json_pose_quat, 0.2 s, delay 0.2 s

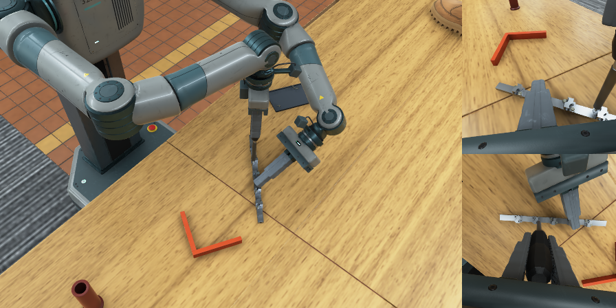R 628 45 168, 1 0 -100, 62 -78 0, 28. L 698 -15 45, -29 -80 -53, -94 34 0, 0. Base. Camera 1058 -569 1020, -39 47 -79, 76 65 0
{"right": {"position": [0.628, 0.045, 0.168], "rotation": [0.001, 0.945, 0.328, 0.002], "gripper": 0.028}, "left": {"position": [0.698, -0.015, 0.045], "rotation": [0.399, 0.503, -0.714, 0.279], "gripper": 0.000}, "base": [0.000, 0.000, 0.000]}

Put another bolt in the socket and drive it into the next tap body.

{"right": {"position": [0.628, 0.045, 0.166], "gripper": 0.019}}
